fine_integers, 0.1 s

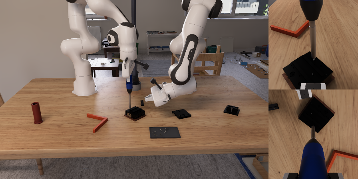R 409 -42 232, -3 2 -100, 98 -18 -3, 35. L 405 58 101, 0 -94 -33, -100 0 0, 0. Camera 1541 -49 631, -92 3 -38, 3 100 0
40894,-4171,23193,-23871,-19942,106,3455,40495,5810,10082,14485,-14546,10353,0

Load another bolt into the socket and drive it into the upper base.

40795,-4269,23293,-23831,-19933,76,0,40483,5808,10090,14482,-14547,10348,0
